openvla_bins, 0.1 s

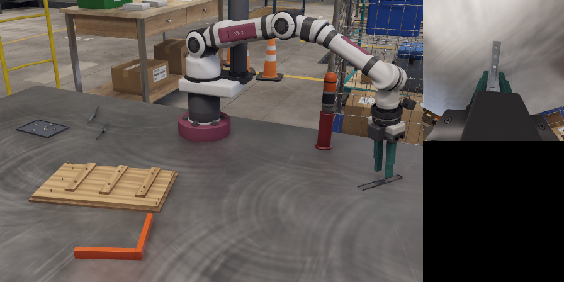R 431 71 1095, 14 87 47, -44 -37 82, 24. Camera 1318, -1 -91 -41

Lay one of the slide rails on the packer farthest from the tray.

128 130 129 128 128 128 77
